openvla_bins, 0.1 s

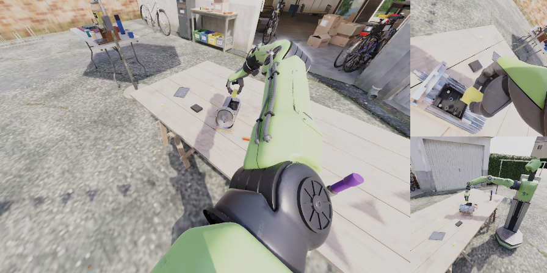R 169 -254 776, 13 59 80, -91 -24 33, 22, tips 16 28 124, 24 65 125, 6 65 125, -10 42 56. Base. Head -48 50. Camera 664, 0 -64 -77

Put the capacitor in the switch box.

126 133 129 125 126 129 19 128 128 128 128 128 128 128 128 128 128 128 128 128 128 128 128 128
